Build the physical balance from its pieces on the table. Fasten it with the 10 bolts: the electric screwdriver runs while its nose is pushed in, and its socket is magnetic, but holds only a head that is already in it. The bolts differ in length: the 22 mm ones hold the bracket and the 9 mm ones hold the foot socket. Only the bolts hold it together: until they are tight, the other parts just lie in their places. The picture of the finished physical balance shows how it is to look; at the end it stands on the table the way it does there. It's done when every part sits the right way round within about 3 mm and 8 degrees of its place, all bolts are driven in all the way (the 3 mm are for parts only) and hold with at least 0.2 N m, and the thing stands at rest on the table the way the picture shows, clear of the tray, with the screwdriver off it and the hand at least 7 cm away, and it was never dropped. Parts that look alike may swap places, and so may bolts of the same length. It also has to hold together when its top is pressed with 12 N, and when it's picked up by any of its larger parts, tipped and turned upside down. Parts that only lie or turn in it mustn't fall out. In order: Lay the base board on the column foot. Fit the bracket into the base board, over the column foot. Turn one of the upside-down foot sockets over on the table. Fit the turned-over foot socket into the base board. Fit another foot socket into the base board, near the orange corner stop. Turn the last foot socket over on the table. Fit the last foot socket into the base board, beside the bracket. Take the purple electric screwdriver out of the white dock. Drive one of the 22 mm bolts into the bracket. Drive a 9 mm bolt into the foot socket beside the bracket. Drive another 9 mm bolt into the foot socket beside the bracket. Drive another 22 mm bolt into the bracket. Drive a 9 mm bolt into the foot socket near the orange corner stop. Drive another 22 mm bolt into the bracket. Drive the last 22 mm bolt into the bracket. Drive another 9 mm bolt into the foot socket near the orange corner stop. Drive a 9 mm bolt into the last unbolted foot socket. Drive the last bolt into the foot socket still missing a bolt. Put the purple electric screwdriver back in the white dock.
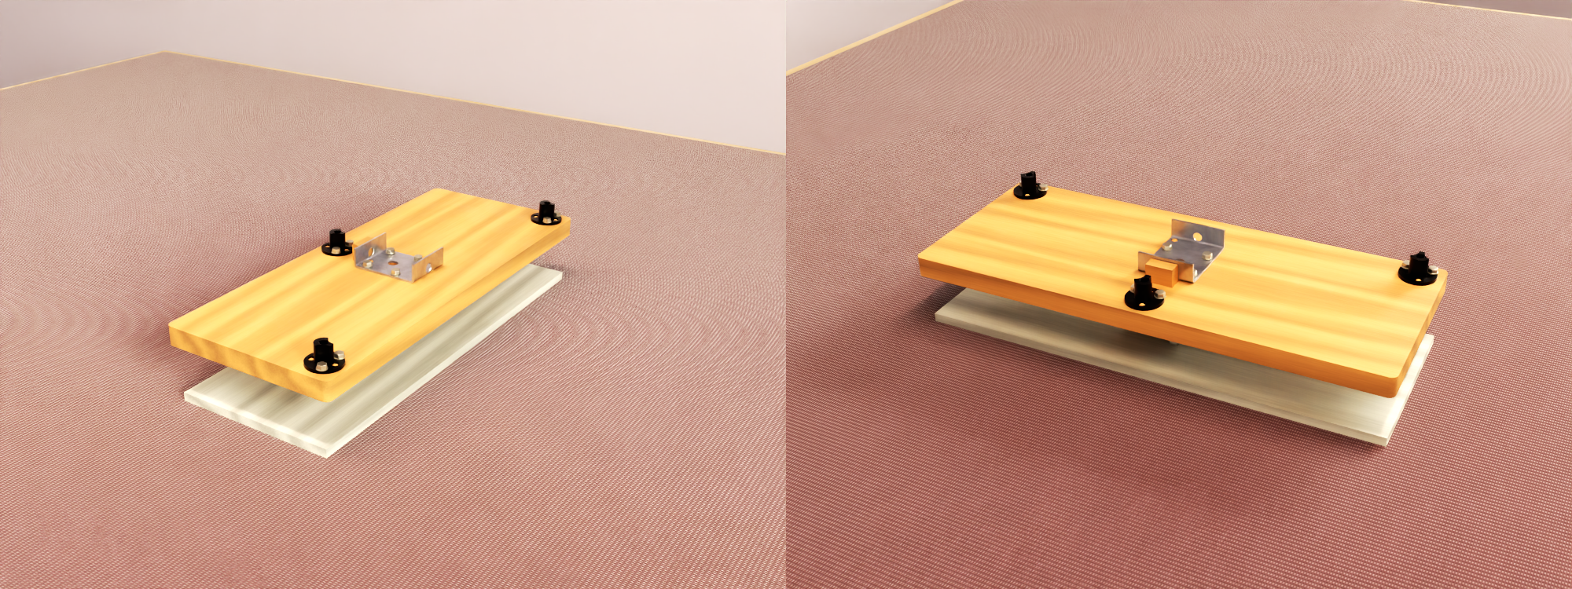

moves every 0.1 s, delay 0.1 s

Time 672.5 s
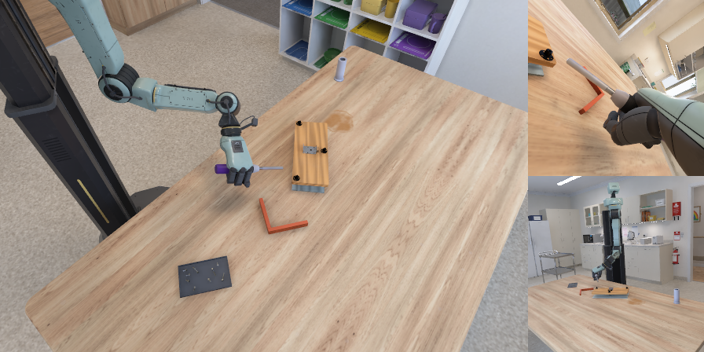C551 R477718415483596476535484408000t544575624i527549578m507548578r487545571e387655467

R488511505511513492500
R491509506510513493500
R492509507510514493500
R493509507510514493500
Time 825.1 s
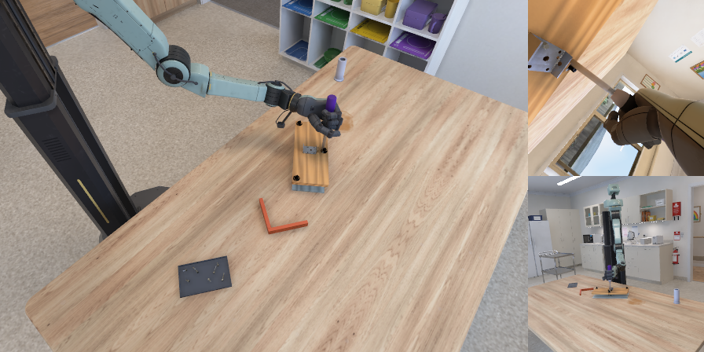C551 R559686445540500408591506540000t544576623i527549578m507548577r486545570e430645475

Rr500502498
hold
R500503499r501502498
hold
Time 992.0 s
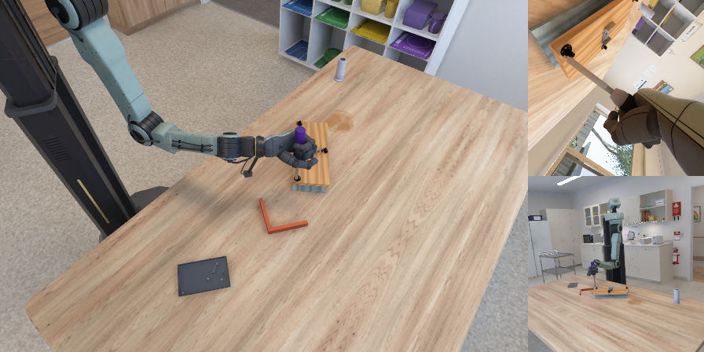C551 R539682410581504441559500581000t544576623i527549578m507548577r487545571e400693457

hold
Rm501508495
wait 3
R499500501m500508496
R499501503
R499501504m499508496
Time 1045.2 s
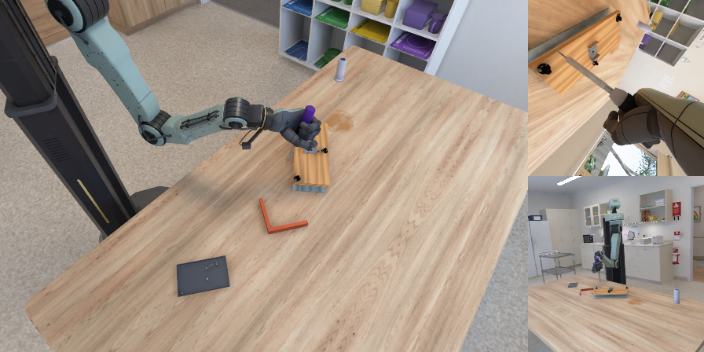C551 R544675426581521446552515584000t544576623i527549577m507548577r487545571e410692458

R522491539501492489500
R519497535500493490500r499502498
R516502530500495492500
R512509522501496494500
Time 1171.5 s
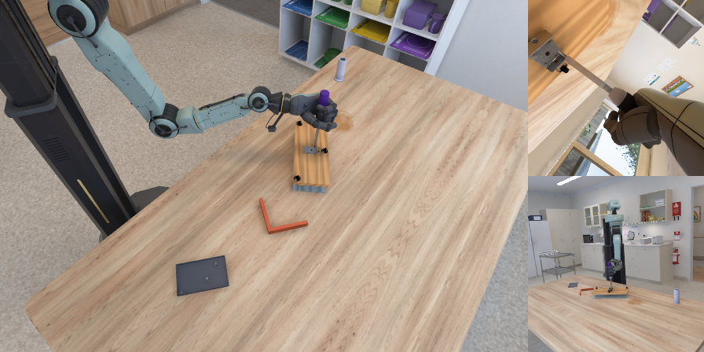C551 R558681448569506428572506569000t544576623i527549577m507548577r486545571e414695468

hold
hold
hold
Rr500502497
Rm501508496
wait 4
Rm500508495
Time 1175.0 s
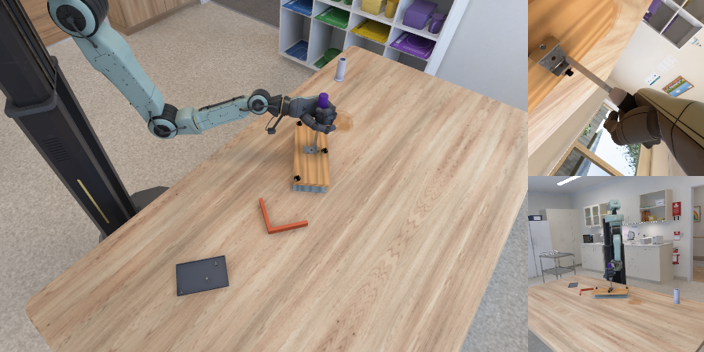C551 R557684448569506428572505569000t544576623i527549577m507548577r487545571e413695468

Rm501508495
R499500501
R497500500
R499500497
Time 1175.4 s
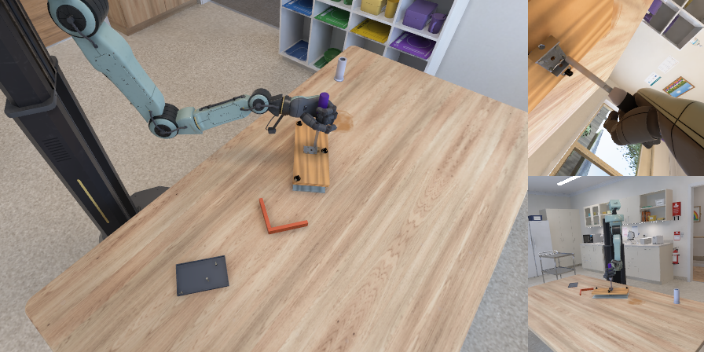C551 R557684448569506428572506569000t544576623i527549577m508548577r487545571e413695468

R501500497
R502501502
Rm499507495
R499500501
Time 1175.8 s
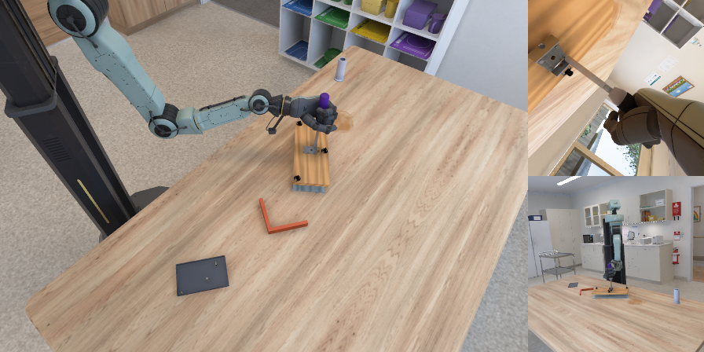C551 R558684449569506428572506569000t544576623i527549577m507548577r487545571e413695468

R498500499
hold
Rm500508496
hold
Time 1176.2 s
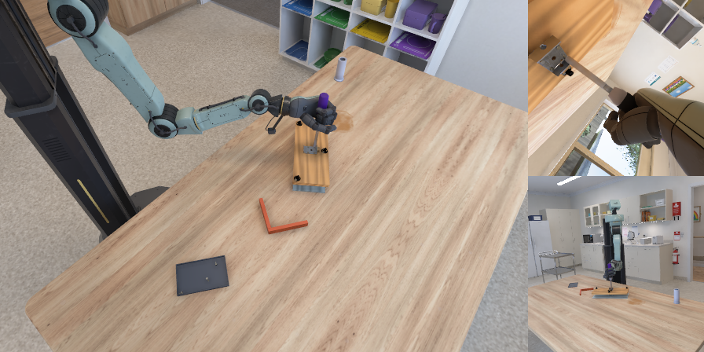C551 R558684448569506428572506569000t544576623i527549577m507548577r487545571e413695468

R500501500
hold
hold
R500502500499500500500
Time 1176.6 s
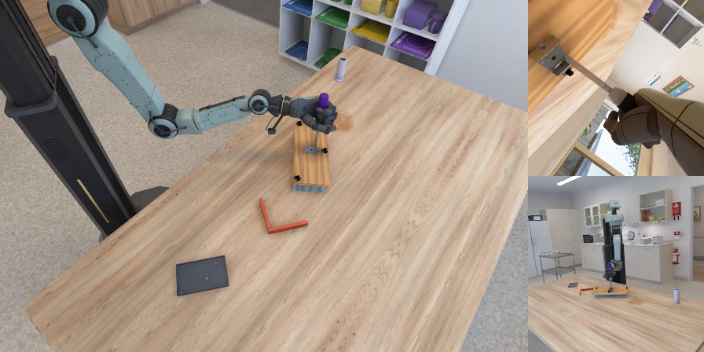C551 R558684448569506428572505569000t544576623i527549577m507548577r487545571e413695468

R500503501
R500503501498499499500
R500504501
hold
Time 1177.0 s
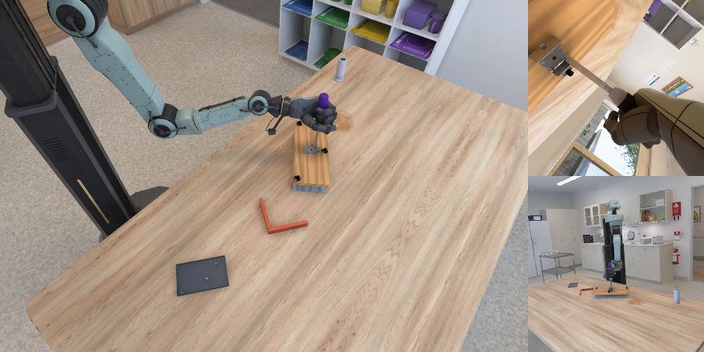C551 R558684449569505428572505569000t544576623i527549577m507548577r487545571e413695468

Rm500507495
hold
hold
hold
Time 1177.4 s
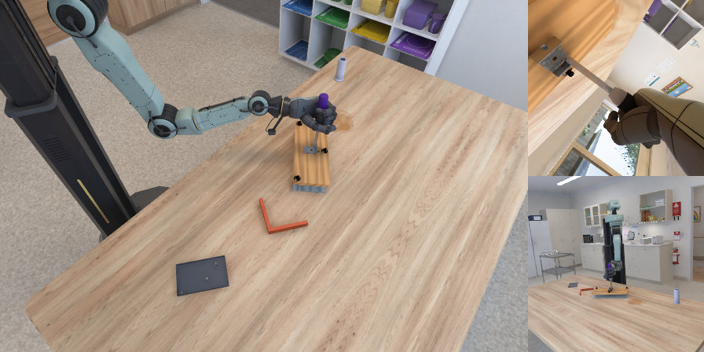C551 R558684449569505428572505570000t544576623i527549577m507548577r487545571e413695468

Rr499502497
R501504499
hold
R500503499
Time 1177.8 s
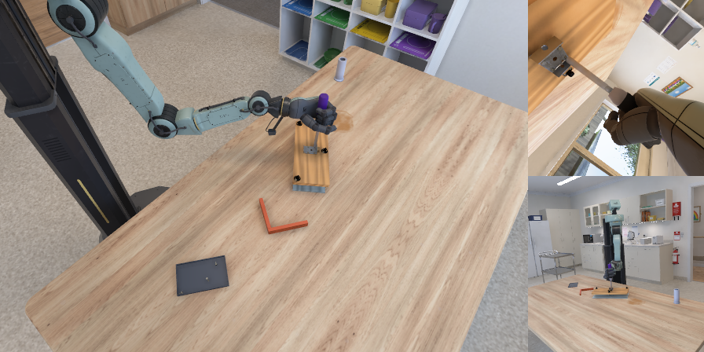C551 R558684448569505428572505570000t544576623i527549577m507548577r486545571e413695468

Rr500502497
hold
hold
hold
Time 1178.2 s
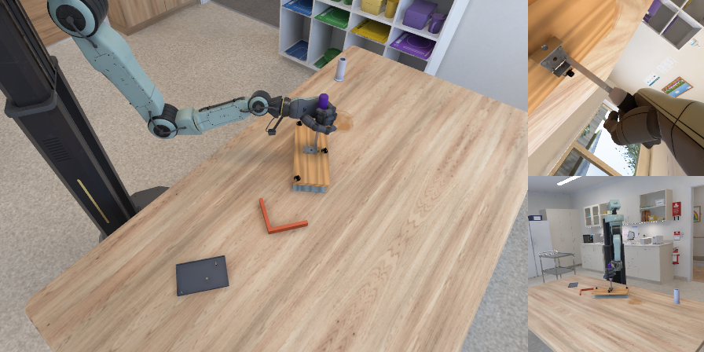C551 R558684448569505428572505570000t544576623i527549577m507548577r486545571e413695468

hold
R500504500
hold
Rr501502497
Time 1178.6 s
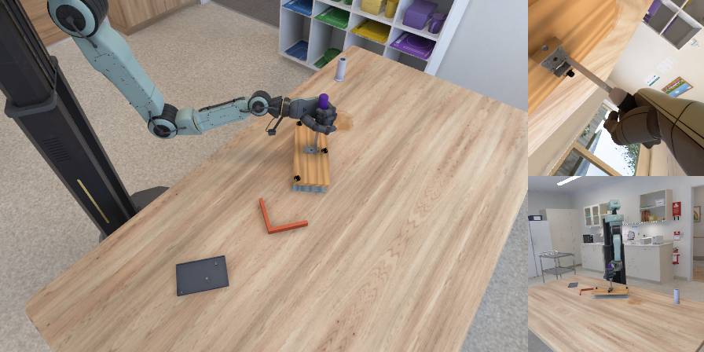C551 R558685448569505428572505570000t544576623i527549577m507548577r486545571e413695468

hold
hold
hold
hold
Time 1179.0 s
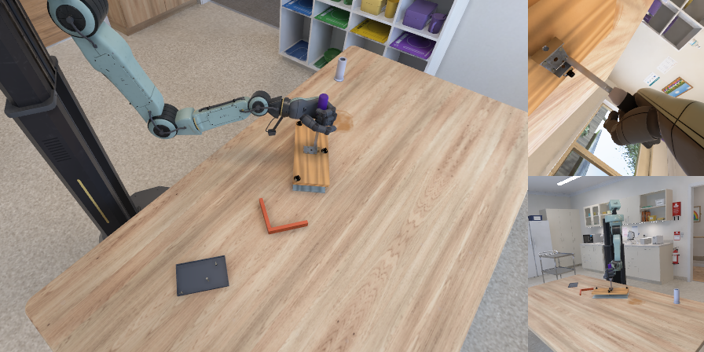C551 R558685448569505428572505570000t544576623i527549577m507548577r487545571e413695468

R500504500
Rm500508496
Rr499502497
hold
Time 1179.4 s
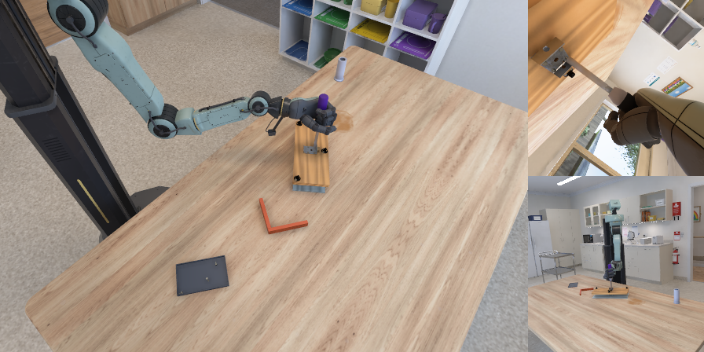C551 R558685449569505428572505570000t544576623i527549577m507548577r487545571e413695468

hold
hold
hold
R500504499
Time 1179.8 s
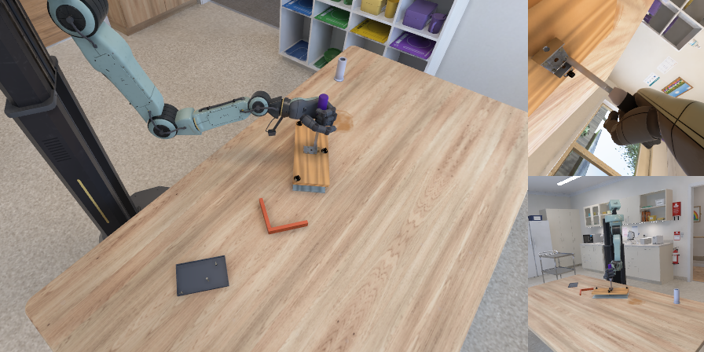C551 R558685449569505428572505570000t544576623i527549577m507548577r486545571e413695468

hold
hold
hold
R500504500m500507495
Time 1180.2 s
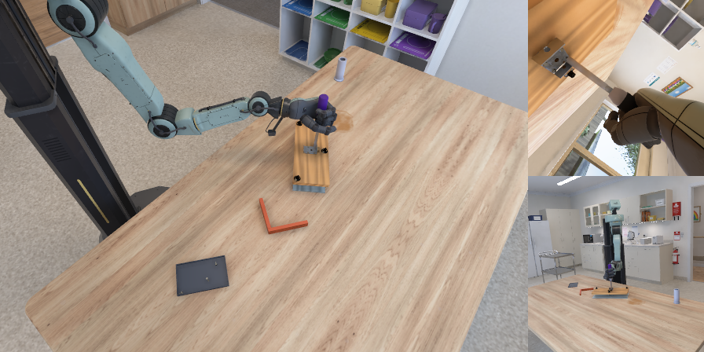C551 R558685448569505428572505570000t544576623i527549577m507548577r486545571e413695468

hold
hold
R501504499r500502498
hold
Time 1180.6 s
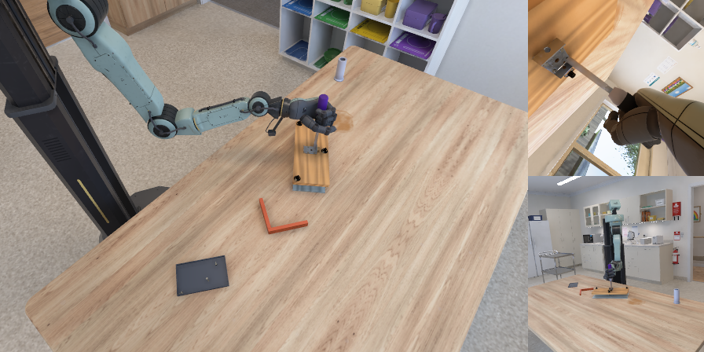C551 R558685448570505428572505570000t544576623i527549577m507548577r486545571e413695468

hold
R500504500
Rr501501497
Ri501508494
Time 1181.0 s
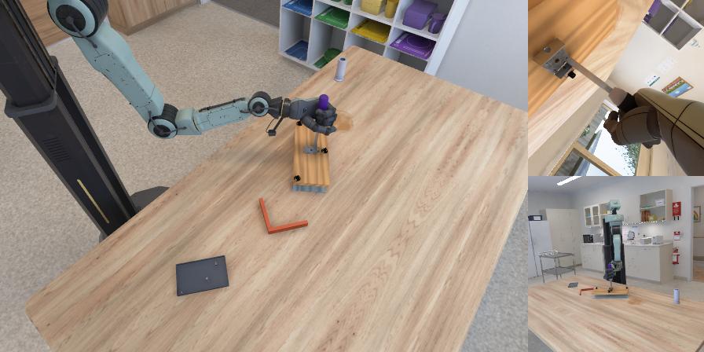C551 R558685449569505428572505570000t544576623i527549577m507548577r487545571e413695468

hold
hold
R499504499
hold
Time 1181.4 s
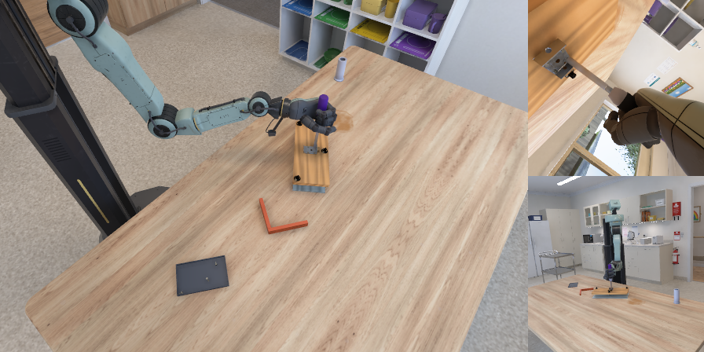C551 R558686449570505428571506570000t544576623i527550578m507548577r487545571e413695468

Rr499502497
Ri501507493
hold
hold
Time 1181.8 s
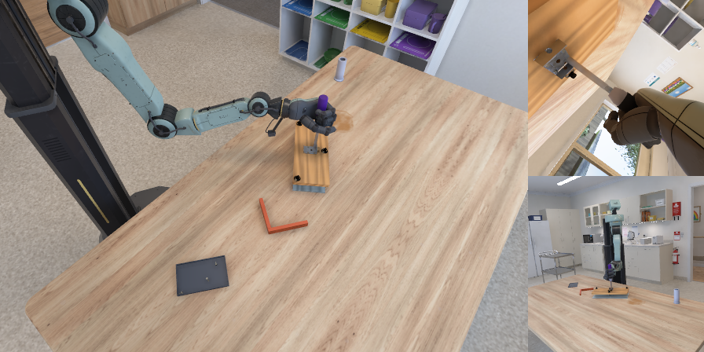C551 R558686448570505428572505570000t544576623i527549578m507548577r486545571e412695468

hold
hold
hold
Rr500502498
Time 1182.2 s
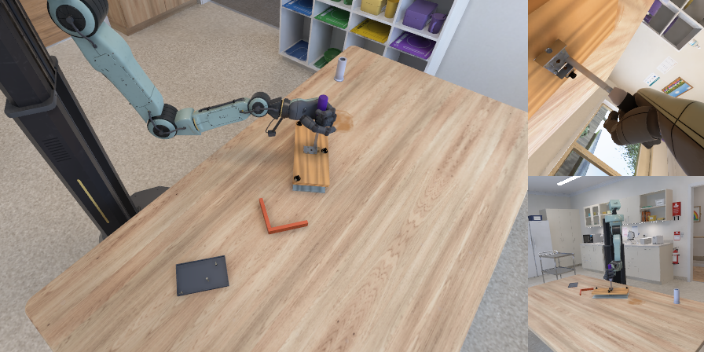C551 R558686448569505428572505570000t544576623i527549577m507548577r486545571e412695468

Rm501508496
hold
hold
Rm500508495
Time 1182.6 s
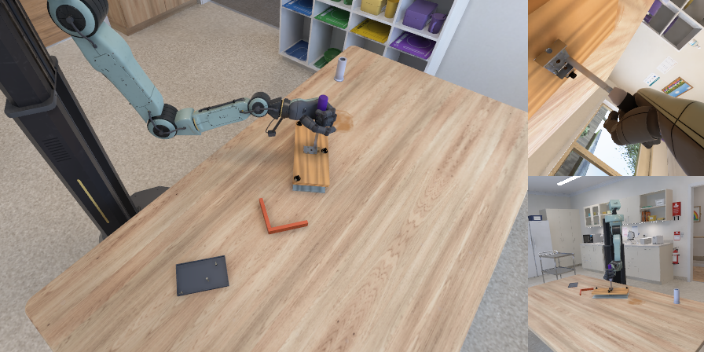C551 R558686448569505428572505570000t544576623i527549578m508549577r487545571e412695468

hold
R500504500
hold
hold
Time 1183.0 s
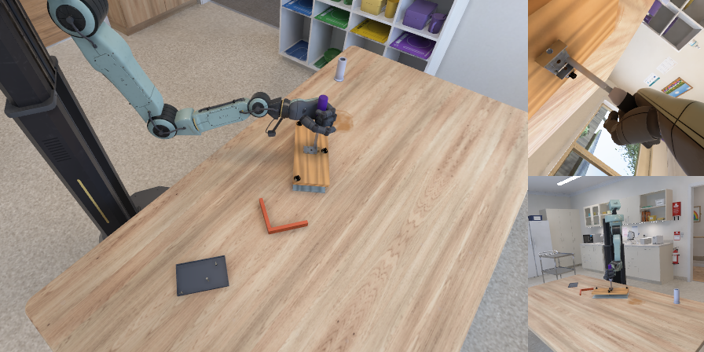C551 R558686449570505429571505570000t544576623i527549578m507549578r487545571e412695468

Rm499507495
Rr500501497
hold
hold
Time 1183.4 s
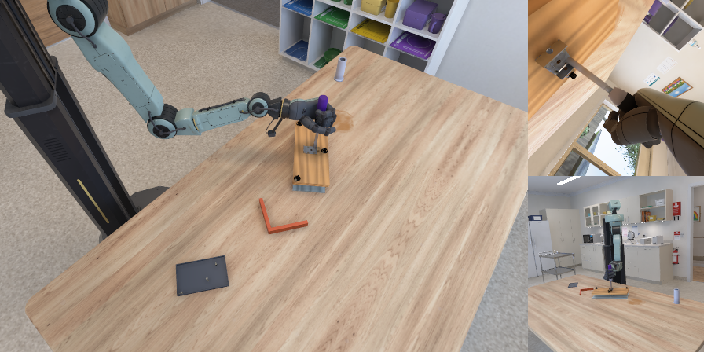C551 R558686448570505428572505570000t544576623i527549578m507548577r487545571e412695468

hold
hold
hold
Ri501507492
Rr500502497
hold
Rm500508495
hold
hold
hold
hold
Ri500507493
hold
Rm501508495
hold
hold
hold
hold
Ri501507493m500508495
hold
hold
hold
hold
Rm499508495
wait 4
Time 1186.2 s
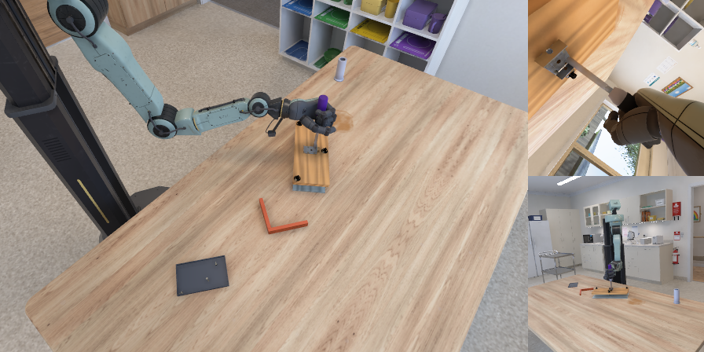C551 R558686448569505428572505570000t544576623i527549577m507548577r487545571e412695468

hold
Rm500508495
hold
hold
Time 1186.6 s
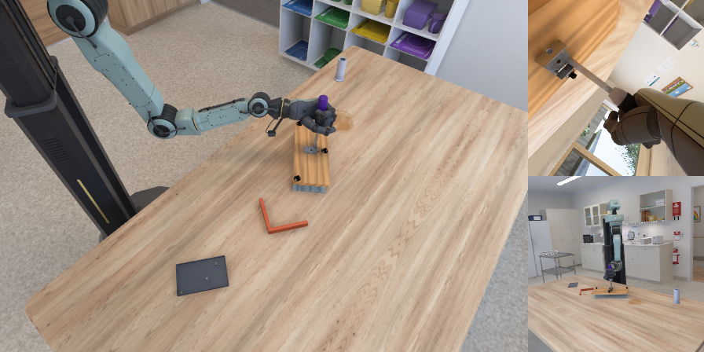C551 R558686448569505428572505570000t544576623i527549577m507548577r487545571e412695468

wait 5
Rm501508495
hold
hold
R500503499500501501500
R500502499501501501500m500508495
R499502498502500500500
R498503495504500499500
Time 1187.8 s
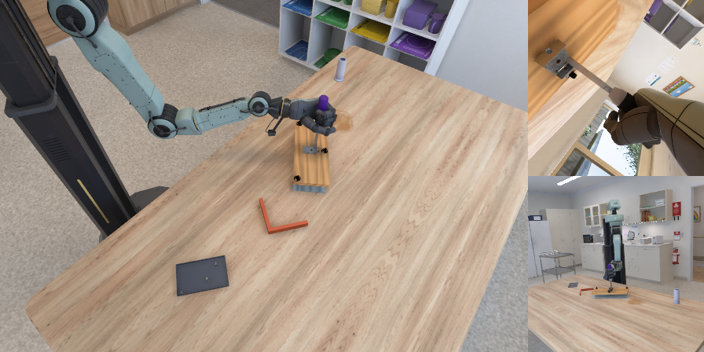C551 R558686448569507428572505569000t544576623i527549578m507548577r487545571e413695468

R497506490508500499500
R497508485512500498500
R497509483513500498500
R497510484513500498500m499508495
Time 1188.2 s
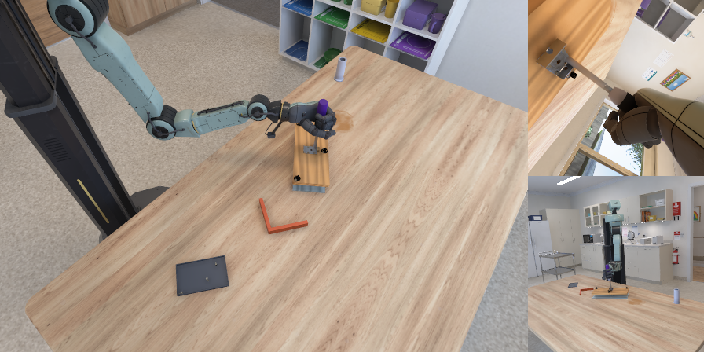C551 R557688443569515429572493569000t544576623i527549578m507548577r487545571e411696466

R497510486513500498500
R497509488511500498500
R498505493506500499500
R499501498
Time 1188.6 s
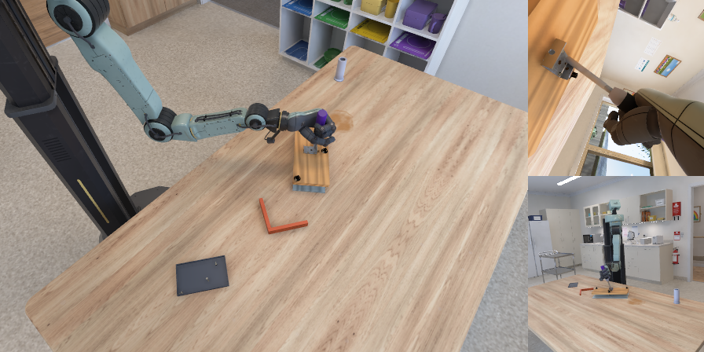C551 R556692437570525433572479567000t544576623i527549578m507548577r487545571e410696464

R500497500
R500494500
R499488501m500508495
R499483501
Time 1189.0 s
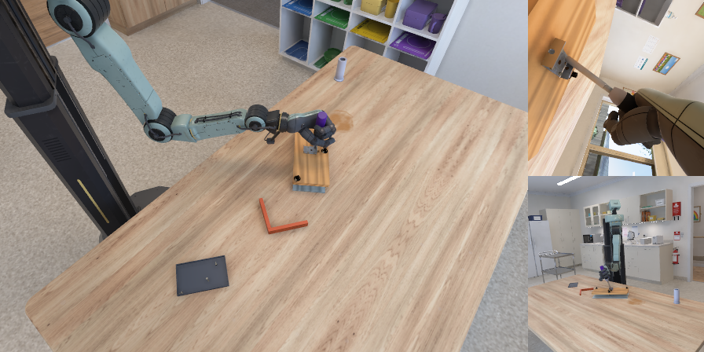C551 R556691437570525433572480567000t544576623i527549578m507548577r487545571e410696464

R499489501
R500496500
hold
hold
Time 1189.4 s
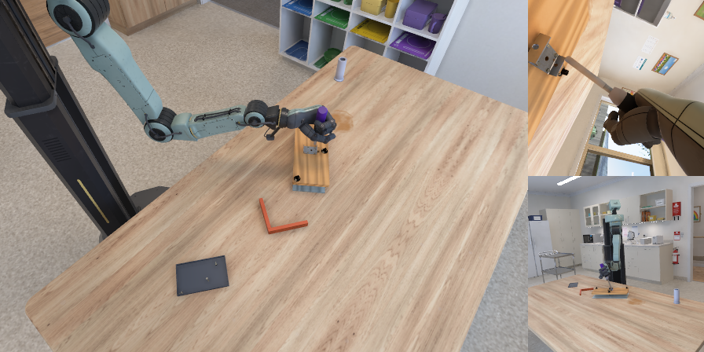C551 R556687437570525433572480567000t544576623i527549578m507548577r487545571e411696464

hold
Rr499503498
hold
R500499500
hold
Rr500502497
hold
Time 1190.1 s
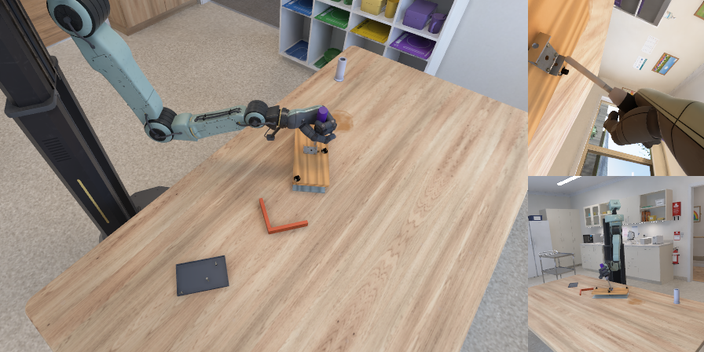C551 R556687437570525433572480567000t544576623i527549578m507548577r486545571e411696464

hold
hold
hold
Rr500502497
hold
hold
Ri501507492
Rm501508495
hold
hold
Rm500508495
Rr500502497
hold
hold
hold
Rm499508495
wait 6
Rr500502498
hold
Ri500507493
Rm500508495
hold
hold
hold
Ri501507493
hold
hold
hold
Rr500501497
R498497499501501500500
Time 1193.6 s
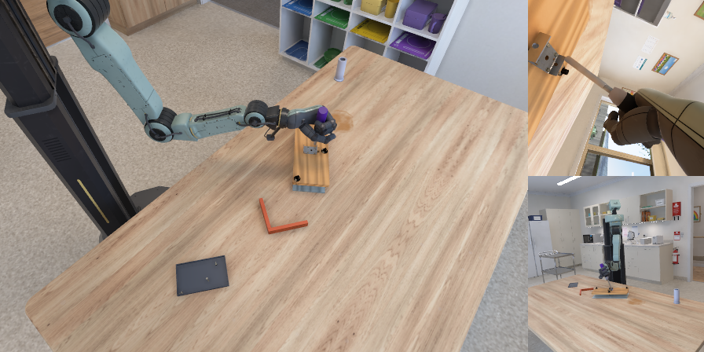C551 R556687437570525433572480567000t544576623i527549577m507548577r487545571e411696464

R492491493501503501500
R486486487500505502500
R482485481499506501500
R478488477499508502500
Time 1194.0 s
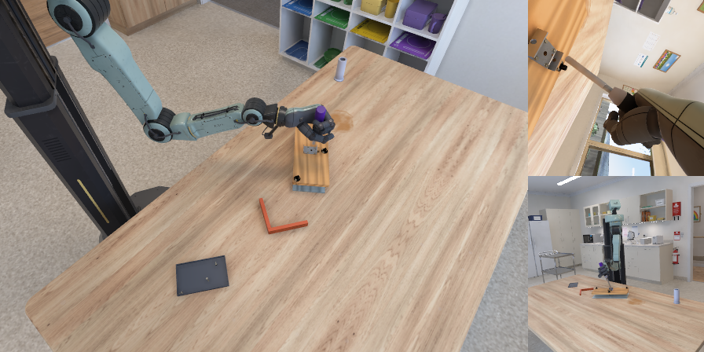C551 R551683433566525429575481563000t544576623i527549577m507548577r487545571e409696464

R473492473499510502500
R470496470498512502500
R468498469498512503500
R468499469498513503500
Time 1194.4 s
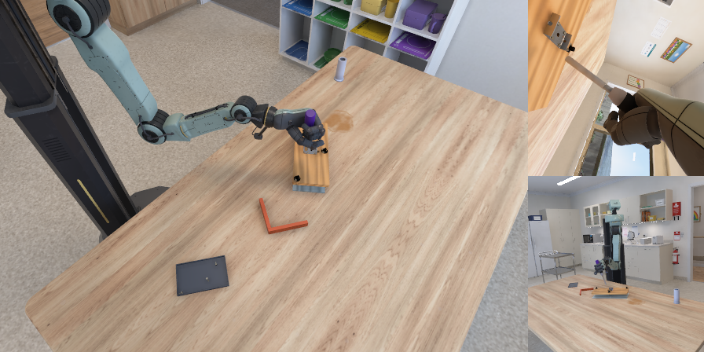C551 R539680420554524420584485552000t544576623i527549577m507548577r487545571e403698464

R468499468498513502500
R467500467498513502500
R467501468498513503500
R468502469498513503500
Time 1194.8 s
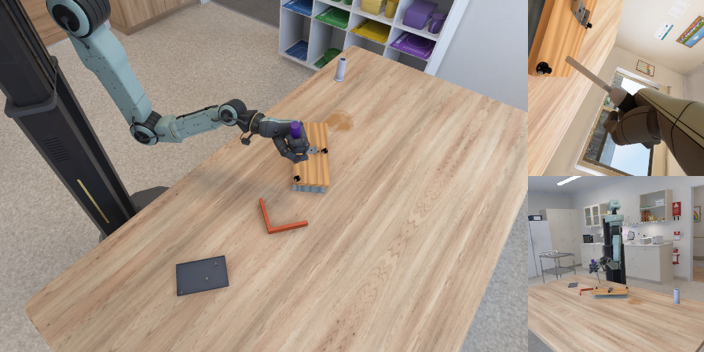C551 R524680405538523410593489536000t544576623i527549577m507548577r487545571e396699464

R468504469499513503500r499502498
R467506470498513503500
R467506470498513503500
R467506469498513502500
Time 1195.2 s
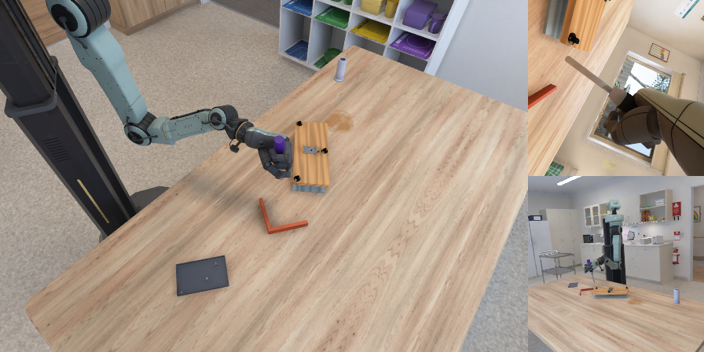C551 R509682391520521404598494519000t544576623i527549577m507548577r486545571e391700464

R467506469498513502500r500502497
R467506469498513503500
R466506469498514503500
R466506469498514503500m501508495
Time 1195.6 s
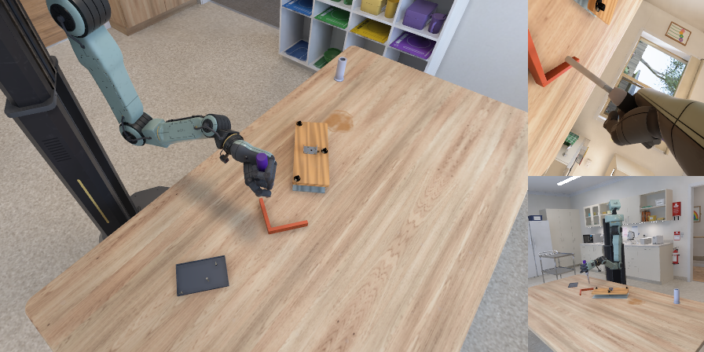C551 R494685377501518402600498500000t544576623i527549577m507548577r486545571e388700464

R467506469498514503500
R467506469498514502500r500502497
R468506470498513502500m500508495
R468506470498514503500
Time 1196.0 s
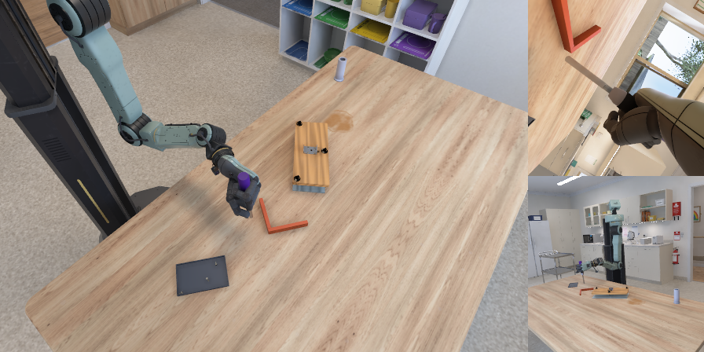C551 R479687363480514403598501480000t544576623i527549577m508548577r486545571e388700464

R467506469498514503500
R466505468498514503500
R466505468498514502500
R469505470498513502500m499508495
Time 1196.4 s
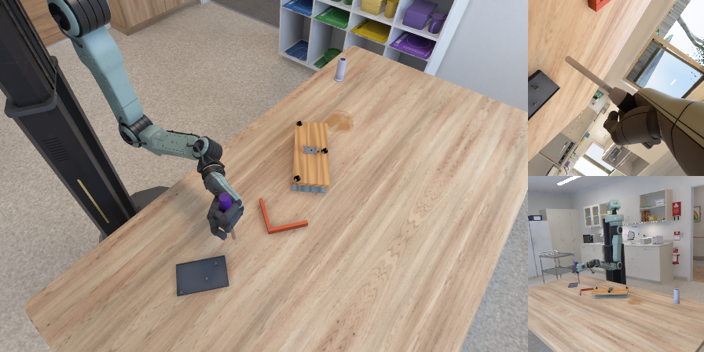C551 R463690349460509409592504460000t544576623i527549577m508548577r487545571e390700461

R474504475499511502500
R481505481499508502500
R490509489500505501500
R496511496
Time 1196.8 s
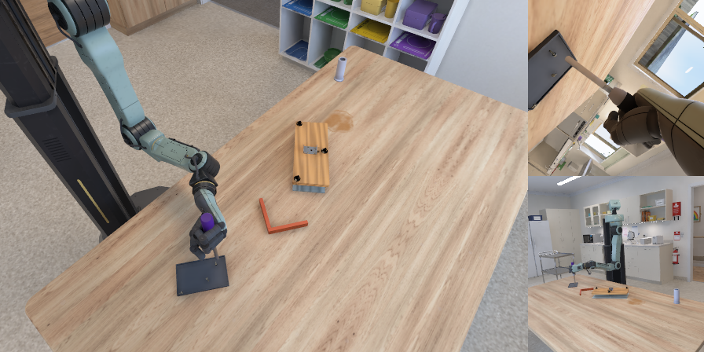C551 R452692340447505415585505447000t544576623i527549577m507548577r487545571e392699458

R499507499
R500502500500500499500
Rr501502498
hold
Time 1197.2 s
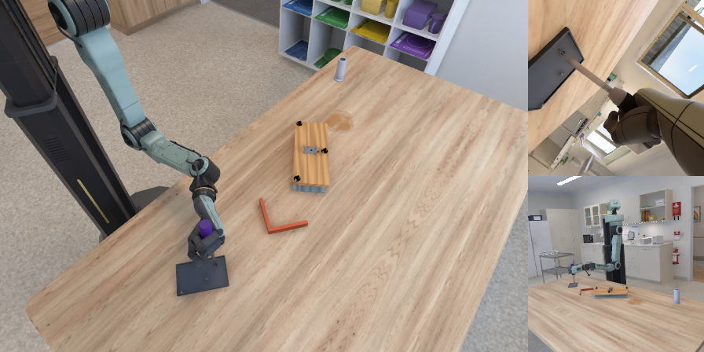C551 R452695339446505416584505446000t544576623i527549577m507548577r487545571e392699458

Rm500508495
hold
hold
Rr499502497
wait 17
Rr500501497
hold
hold
hold
hold
hold
hold
hold
hold
hold
hold
Rr500502498
hold
hold
hold
hold
hold
R501501501501498499500
R502502502501495499500m501508495
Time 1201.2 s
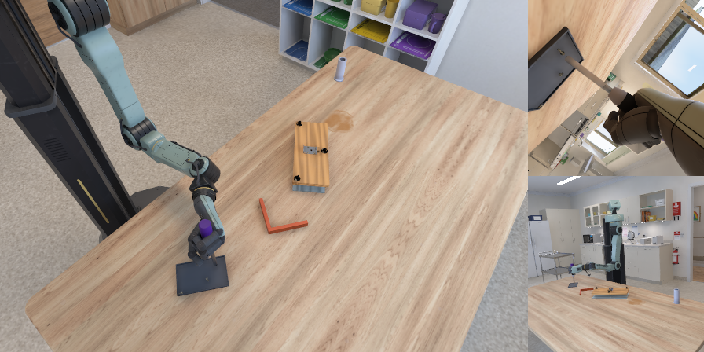C551 R452695339446505416584505447000t544576623i527549577m507548577r487545571e392699458

R501503501501495499500r500502497
R501503500
R500504500m500508495
R500505500
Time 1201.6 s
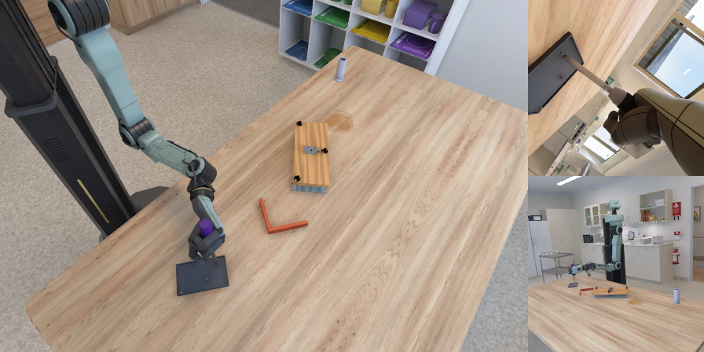C551 R453696339451506413587505451000t544576623i527549577m508548577r487545571e390700460

R497504498500497500500
R493502497500492500500
R491502496501489500500m499508495
R491502495500488500500
